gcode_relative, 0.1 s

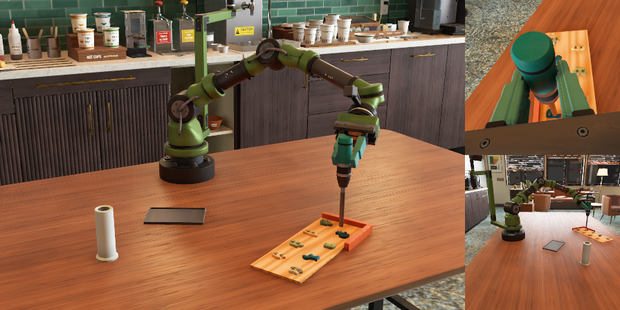R 511 -305 194, -15 -84 -52, -99 17 0, 33. Camera 664 -1599 605, -29 91 -30, 95 31 0

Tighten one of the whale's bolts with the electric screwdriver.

G91 G1 X0.0 Y0.0 Z0.0 A0.0 B0.0 C0.0 S0.0
